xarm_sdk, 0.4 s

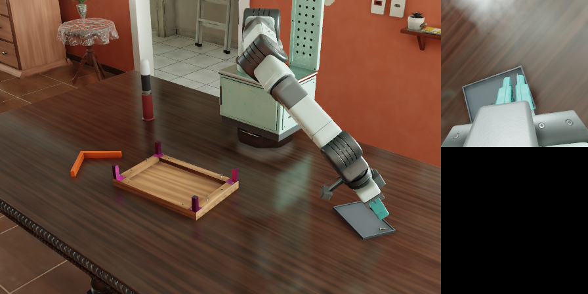R 259 552 60, -45 33 -83, 63 77 -4, 10. Camera 1365 983 815, -67 -58 -46, -65 76 0
arm.set_servo_cartesian([259.4, 551.6, 59.9, -177.4, -34.0, 139.4])
arm.set_gripper_position(91)

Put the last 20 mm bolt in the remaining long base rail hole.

arm.set_servo_cartesian([252.9, 560.8, 36.7, -180.0, -34.8, 142.8])
